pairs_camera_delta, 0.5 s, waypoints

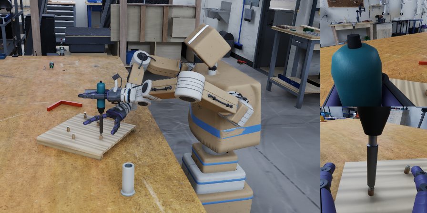R -252 85 1422, -52 46 -72, -85 -23 48, 126, tips 0 -75 146, 0 74 147. L -297 -53 1395, -99 -5 14, 15 -34 93, 0, tips 0 -22 143, 0 -30 157. Base. Camera 1440, 5 -93 -35

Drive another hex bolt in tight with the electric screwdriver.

R: position x=+0 y=+0 z=+0 thumb thumb_x=+0 thumb_y=+1 thumb_z=+0 index index_x=+0 index_y=+0 index_z=+0 | L: position x=+0 y=+3 z=+1 rotation rx=-0.1 ry=+0.1 rz=-0.3 thumb thumb_x=+2 thumb_y=-35 thumb_z=-34 index index_x=-2 index_y=+56 index_z=-18 | base forward=+0 left=+0 turn_left=+0.0
